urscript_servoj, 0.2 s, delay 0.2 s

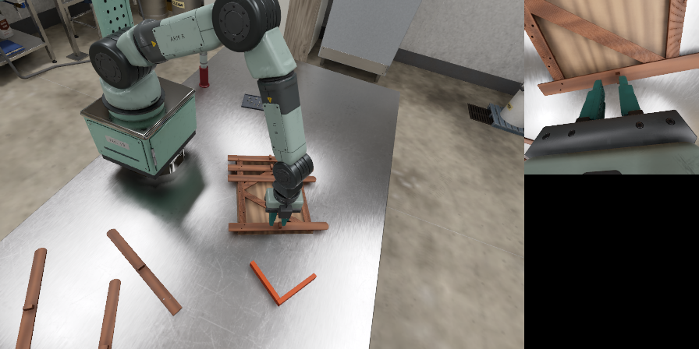R joints 1 55 -9 101 16 25 44, 485 -93 58, 0 0 -100, 90 43 0, 26. Camera 527 -560 773, -16 64 -75, 92 37 12
servoj([0.0170, 0.9620, -0.1493, 1.7570, 0.2825, 0.4437, 0.7705])
rq_move(185)

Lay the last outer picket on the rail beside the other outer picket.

servoj([0.1473, 0.8409, -0.1556, 1.9597, 0.3253, 0.3630, 0.7427])
